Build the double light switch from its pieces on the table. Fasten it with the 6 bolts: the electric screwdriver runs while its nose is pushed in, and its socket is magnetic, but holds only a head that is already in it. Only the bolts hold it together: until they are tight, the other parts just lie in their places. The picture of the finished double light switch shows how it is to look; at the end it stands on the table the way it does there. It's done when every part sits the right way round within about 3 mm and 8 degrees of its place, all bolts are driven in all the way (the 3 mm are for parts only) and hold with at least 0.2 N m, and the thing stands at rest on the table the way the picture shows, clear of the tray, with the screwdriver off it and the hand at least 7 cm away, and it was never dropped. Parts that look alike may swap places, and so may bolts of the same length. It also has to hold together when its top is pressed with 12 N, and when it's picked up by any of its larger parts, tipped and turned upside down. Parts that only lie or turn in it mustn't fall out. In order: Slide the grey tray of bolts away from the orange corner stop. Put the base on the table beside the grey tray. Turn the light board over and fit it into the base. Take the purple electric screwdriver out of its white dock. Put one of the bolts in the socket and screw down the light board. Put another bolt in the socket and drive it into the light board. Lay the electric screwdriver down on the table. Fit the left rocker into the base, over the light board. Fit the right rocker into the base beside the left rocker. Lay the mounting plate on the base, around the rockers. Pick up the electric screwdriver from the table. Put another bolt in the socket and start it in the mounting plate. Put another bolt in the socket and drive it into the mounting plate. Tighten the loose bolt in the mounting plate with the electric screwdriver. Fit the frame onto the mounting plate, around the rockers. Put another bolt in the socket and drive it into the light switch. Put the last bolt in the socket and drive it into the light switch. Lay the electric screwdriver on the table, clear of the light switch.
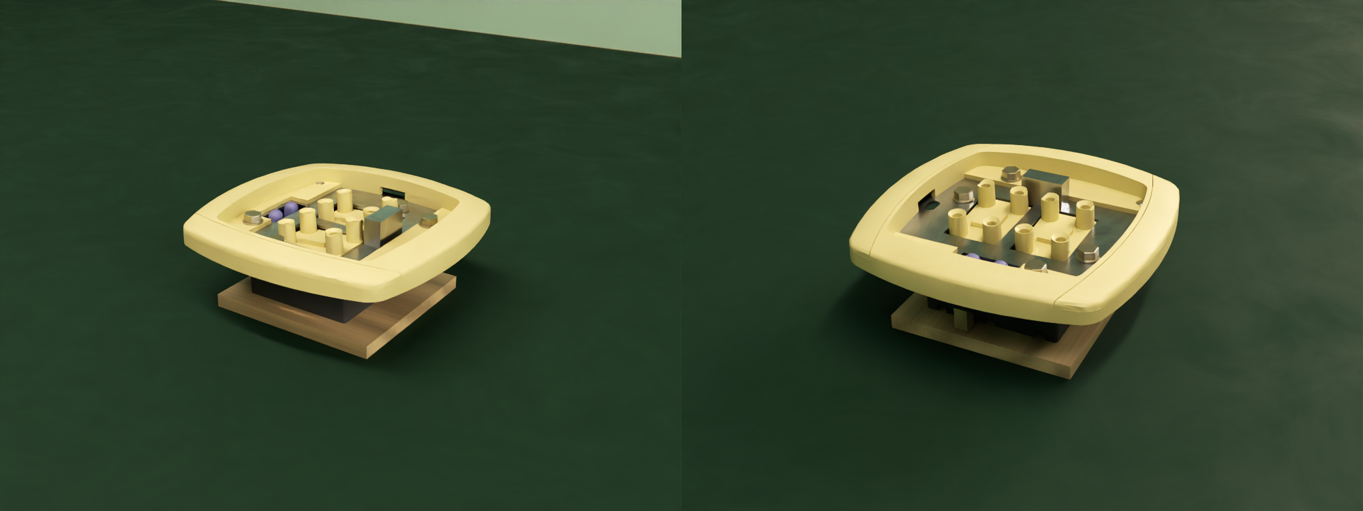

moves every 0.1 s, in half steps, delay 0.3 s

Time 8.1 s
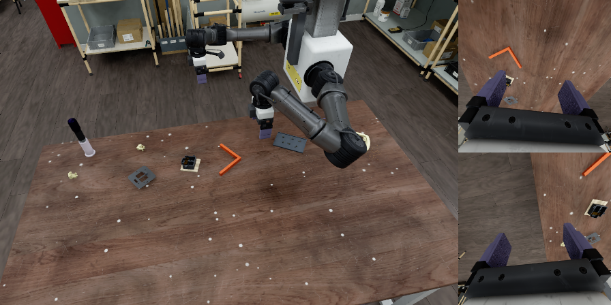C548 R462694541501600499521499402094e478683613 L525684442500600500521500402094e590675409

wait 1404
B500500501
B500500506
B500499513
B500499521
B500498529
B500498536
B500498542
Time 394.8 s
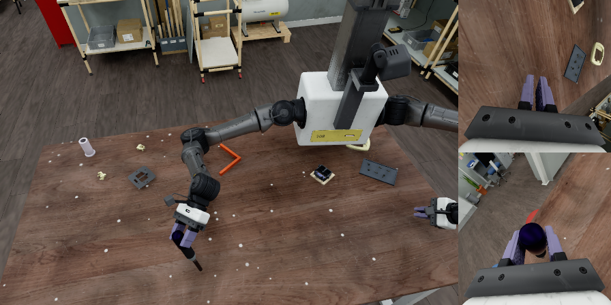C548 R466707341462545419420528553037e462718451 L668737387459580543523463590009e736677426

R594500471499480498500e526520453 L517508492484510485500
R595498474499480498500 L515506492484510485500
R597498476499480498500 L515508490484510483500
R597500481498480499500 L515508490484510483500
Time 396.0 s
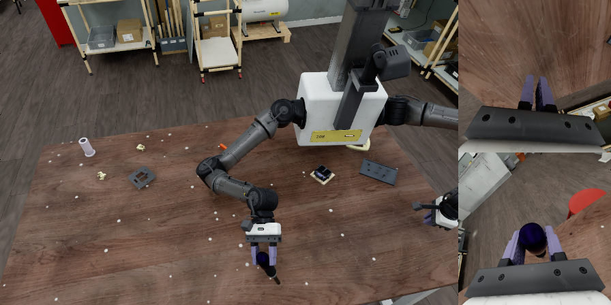C548 R529707329504542409405530510037e481730424 L678742381498599514535487593009e736674427

R600496515497476503500 L515506490484510485500
R596496520496476505500e538510471 L515506490486510485500e502506499
R595494524496476505500 L514506489486510485500e506516500
R596494528496476505500 L512506493486508485500
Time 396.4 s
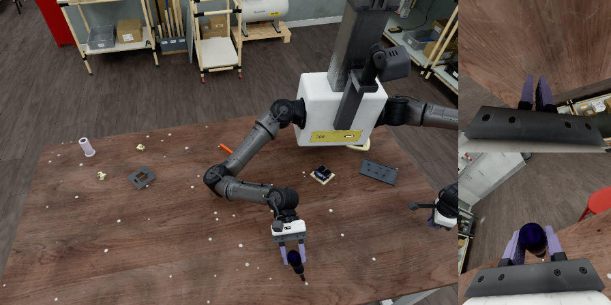C548 R551707331518541410404528494037e489731416 L682743379511599501541494591009e736674427

R595490532496476507500 L512504493487506488500
R592488535495476509500 L508502494492506491500
R591488539496476507500 L505502497495504494500
R588484542496476507500
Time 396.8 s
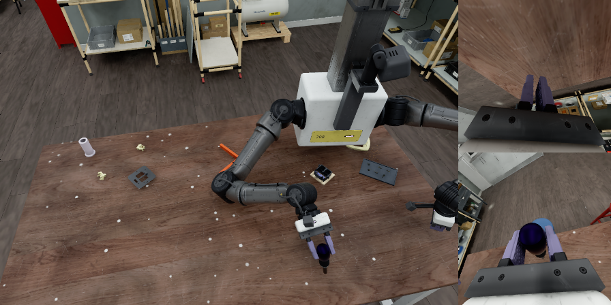C548 R572706337532539414406522476037e497733410 L685744377520597490546499589009e737675427

R584482547495476509500 L501500498
R580480553495476511500e541488472
R579480556495476511500
R577480558495476511500 L500500500
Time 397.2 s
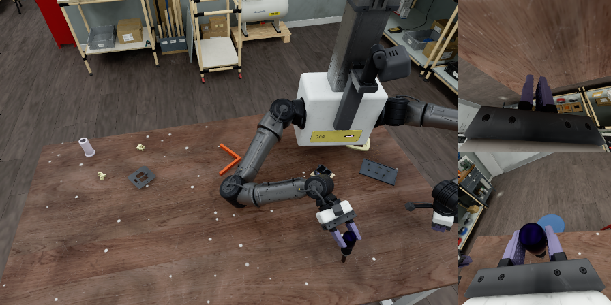C548 R593703348545539420411514456037e505730404 L685745377523597488547500588009e736675427

R574484559494476513500
R565486554494478513500
R553488547495482509500
R536490533496486505500
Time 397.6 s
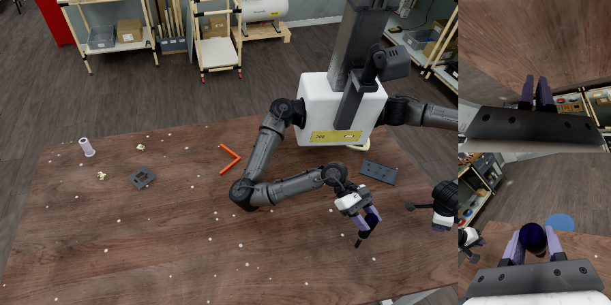C548 R608699359554541427418505442037e515726398 L685745377523597488547500588009e736675427

R522494523497492503500e519500493
hold
R501498502500498500500
hold
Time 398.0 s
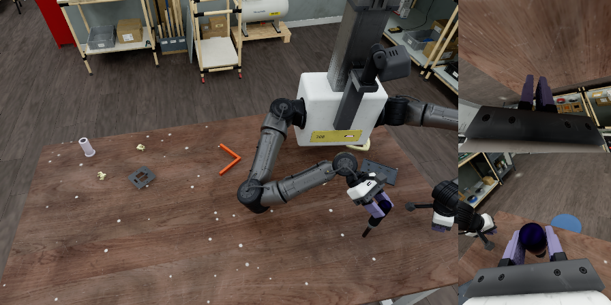C548 R617698367559542431425499434037e521723395 L685745377523597488547500588009e736675427

hold
R501498498
hold
R500492500 L500494500
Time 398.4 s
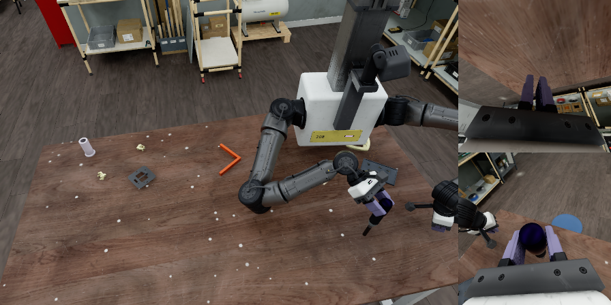C548 R617698368560542432425499434037e521724395 L685745377523597488547500588009e736675427

R500478500e500480500 L500480500e502482501
R500462500e500462500 L501462498e502464501
R500450500e499450502 L501452498e501450498
R500446500e499446502 L501448498e501446498
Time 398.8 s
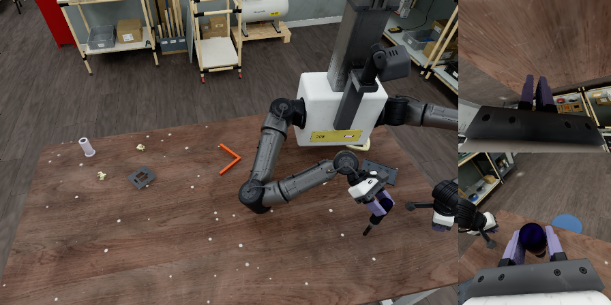C548 R617695368560542432425499434037e521722394 L685743377523597488547500588009e737674428

R500446500e499446502 L498448499e501446498
R500454500e499454502 L500456500e502454499
R500468500 L500468500e502468499
R500484500 L500484500
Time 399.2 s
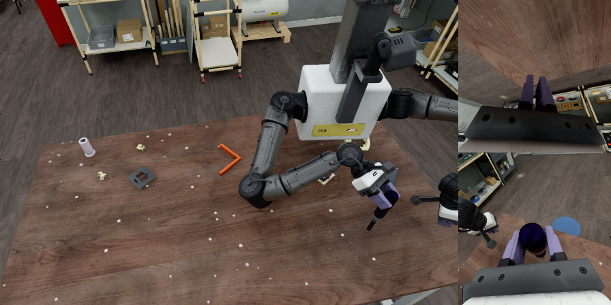C548 R617684368560542432425499434037e521710394 L685732377523597488547500588009e736662428

hold
hold
hold
hold
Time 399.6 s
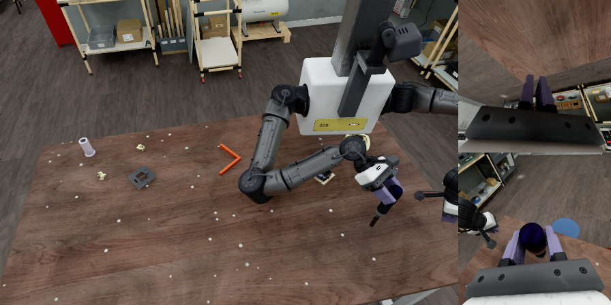C548 R617680368560542432425499434037e521706395 L685728377523597488547500588009e737658427

L501500498
hold
hold
B499500500
B493499500
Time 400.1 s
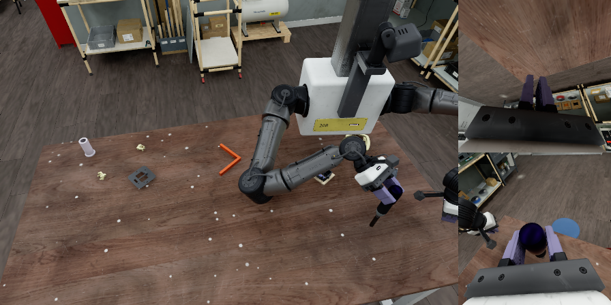C548 R617680368560542432425499434037e521706394 L685727377523597488547500588009e737659427

B483497500
B472495500
B462494500
B453492500
B446490500
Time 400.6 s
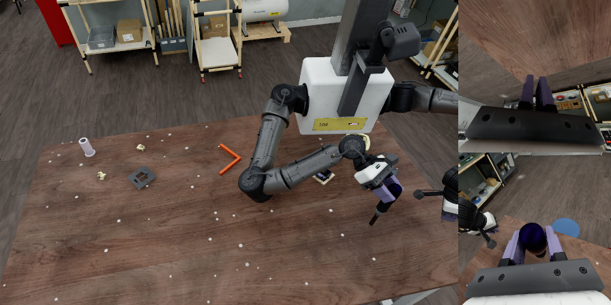C548 R616680371560542432425499434037e519706401 L685727381523597488547500588009e735658434

B441489500
B437489500
B435489500
B435489500
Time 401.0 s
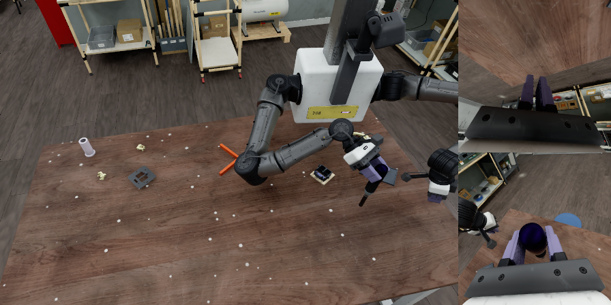C548 R612680393560542432425499434037e515706424 L680727402523597488547500588009e730658457

B438489500
B442489500
B448491500
B456493500
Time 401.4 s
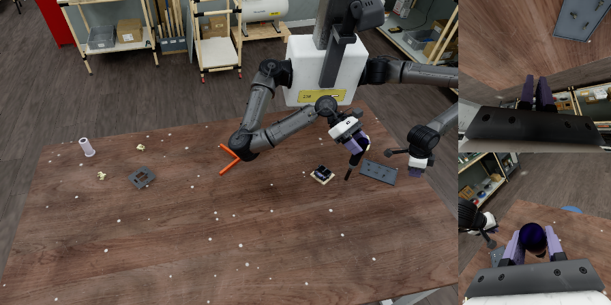C548 R605680425560542432425499434037e509706452 L674728435523597488547500588009e725658485

B465494500
B475495500
B486497500
hold
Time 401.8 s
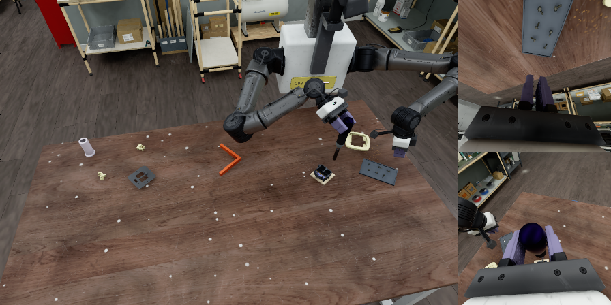C548 R601680444560542432425499434037e505706472 L670728453523597488547500588009e721658505

hold
hold
hold
hold
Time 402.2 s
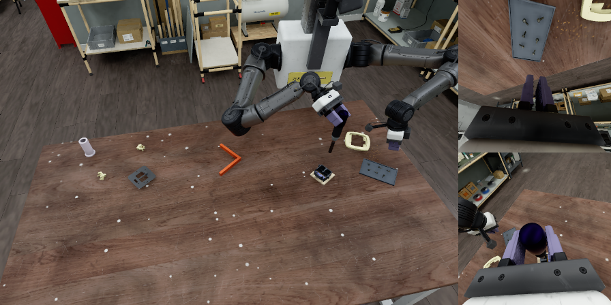C548 R600680449560542432425499434037e504706475 L668728458523597488547500588009e720658508

hold
hold
hold
hold
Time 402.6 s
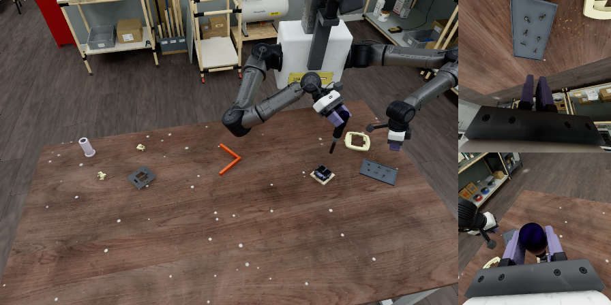C548 R600680448560542432425499434037e504706475 L668728458523597488547500588009e720658508

hold
hold
hold
hold
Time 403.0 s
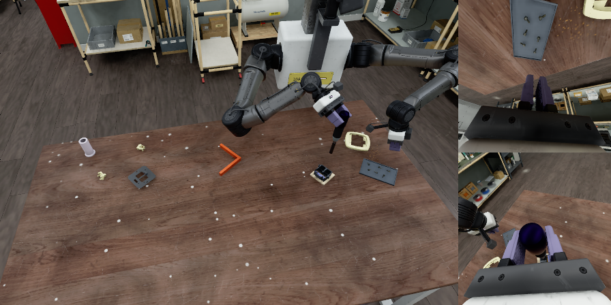C548 R600680448560542432425499434037e504706475 L669727458523597488547500588009e720658508

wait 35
L500506500
L500522500
L500544500
L499564502
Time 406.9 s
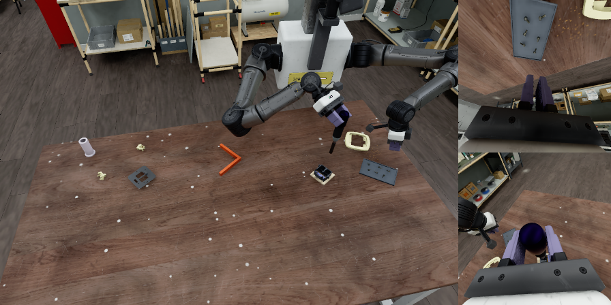C548 R600680448560542432425499434037e504706475 L669728458523597488547500588009e720659508

L499578502e501550484
L502582501
L502576501
L500558500
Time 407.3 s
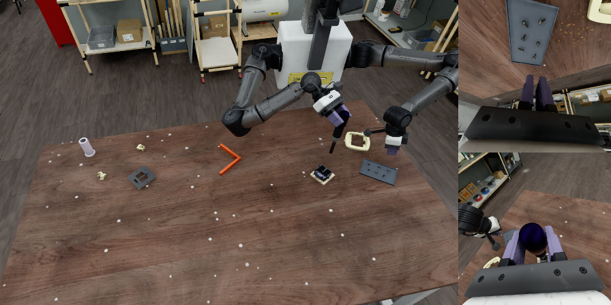C548 R600680448560542432425499434037e504706475 L669739458523597488547500588009e719666505

L500538500
L501518498
L501504498
hold
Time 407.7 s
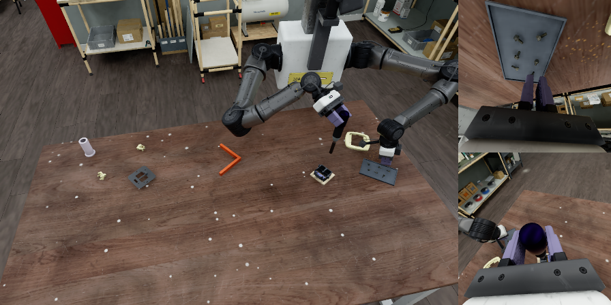C548 R600680448560542432425499434037e504706475 L669753458523597488547500588009e719673502

hold
hold
hold
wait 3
L500500500
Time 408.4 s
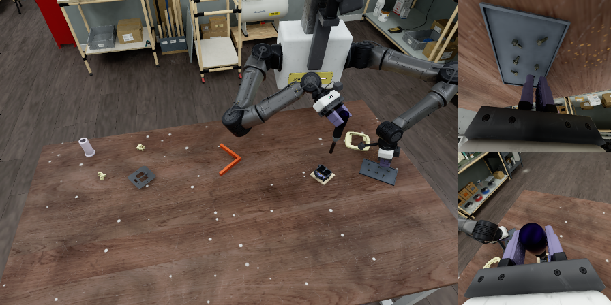C548 R600680448560542432425499434037e504706475 L669755458523597488547500588009e718674502

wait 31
L501506498
L503514497
L505520497500498500500
L507524498
L507522498
L505516497
L503510497
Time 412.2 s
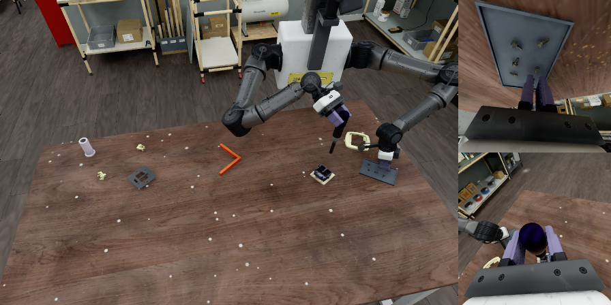C548 R600680448560542432425499434037e504706475 L670758458523597488547500588009e718676501

L502508499e505516504
hold
L500502500
L500502500500498500491
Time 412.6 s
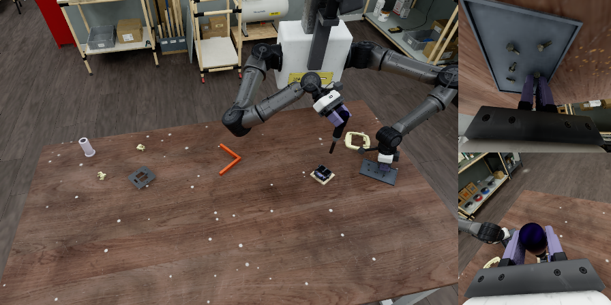C548 R600680448560542432425499434037e504706475 L671761457523597488547500588009e719678502

hold
hold
hold
hold
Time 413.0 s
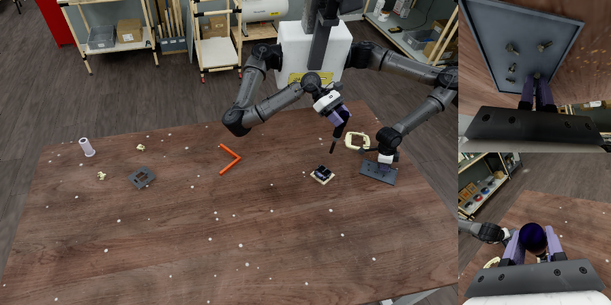C548 R600680448560542432425499434037e504706475 L671762457523597488546500589009e719679502

hold
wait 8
R508506500 L500498500
R518516501 L500490500
R532528503 L498474499501502502500
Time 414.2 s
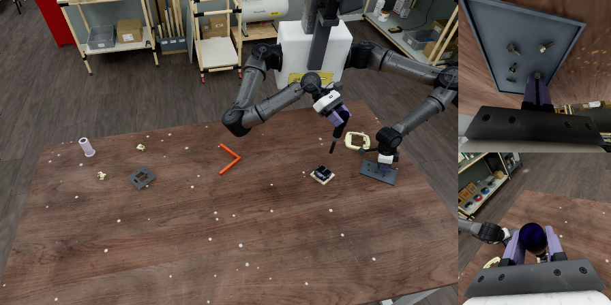C548 R600680448560542432425499434037e504706475 L671762457522597488546500589003e719679502

R543538504 L495458496503502505500
R549544502 L483444493511504514500
R551546502 L468432489518506524500
R551546502 L455434483526508533500
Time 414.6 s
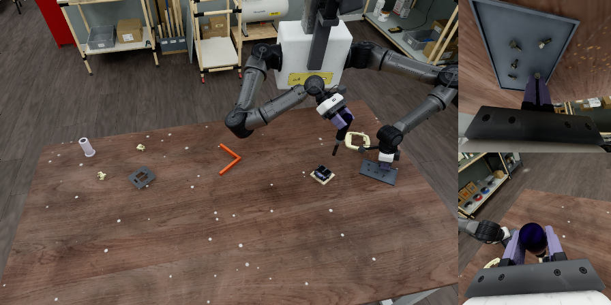C548 R607686449560542432425499434037e509710475 L670756457521597489547500588003e720677503

R549544502 L444444477530512540500
R542536500e536528504 L438458478533514545500
R531528501 L436470477537514546500
R516516501 L434486477537514546500
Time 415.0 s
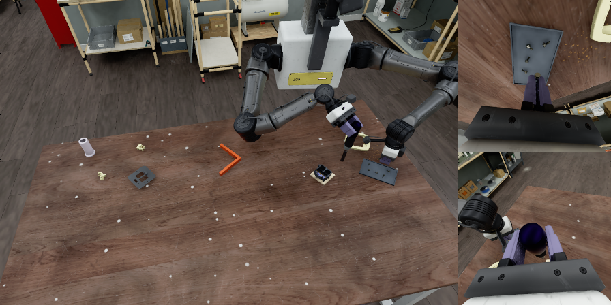C548 R619697449560542432425499434037e518715474 L659742453494599509554496584003e719674502

L434500477536512548500
R498498499 L436518477536512548500
L440532478535512546500
L443544481534512541500
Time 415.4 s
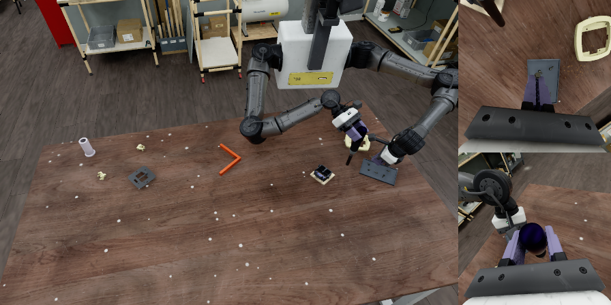C548 R623701449560542432425499434037e522718475 L647740448466588535563494577003e711681494

L449552483531512538500
L452550492524510532500
L458540502516506523500
L467526513511502514500e473526492
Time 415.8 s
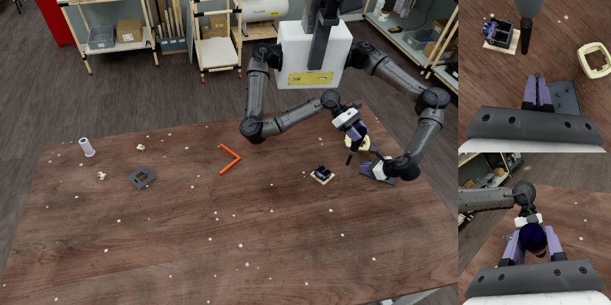C548 R623700449560542432425499434037e522718475 L634749444447561558572497569003e697698485

L474512519
L482504518502500501500
L490502512
R500498500 L494500505500500500500
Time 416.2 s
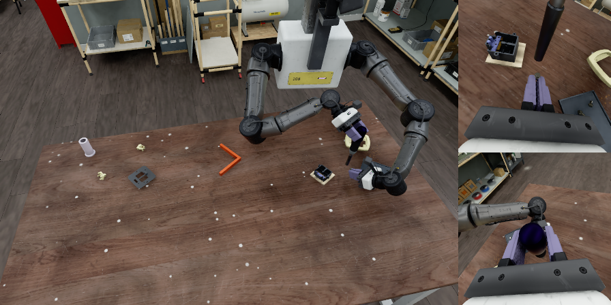C548 R622700449560542432425499434037e522718475 L626755446442549565574500567003e690705483

hold
hold
hold
hold
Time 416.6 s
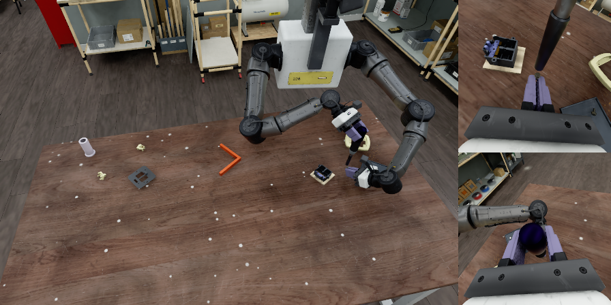C548 R622700449560542432425499434037e522718475 L625755448442549565574499567003e690705483

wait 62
L498496501
L497494503
L497492503
L495488503
L496486501
L498490499
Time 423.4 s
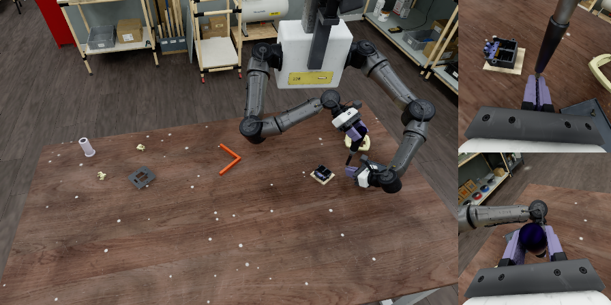C548 R622700449560542432425499434037e522718475 L624754449442549565574499567003e691705484

L500494500
L500494500
L500494500
L501494498
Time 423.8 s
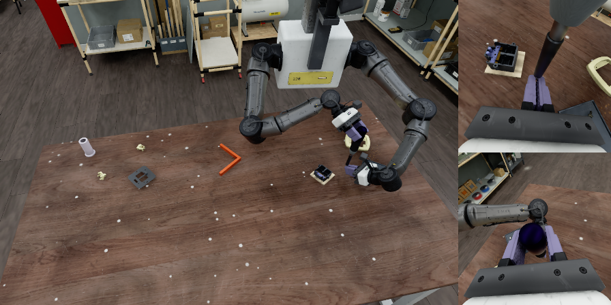C548 R622700449560542432425499434037e522718475 L624752449442549565574499567003e692704484

L500494500501490502500
L499494502501476502500
L503496503499468502500
L506496502500468500500
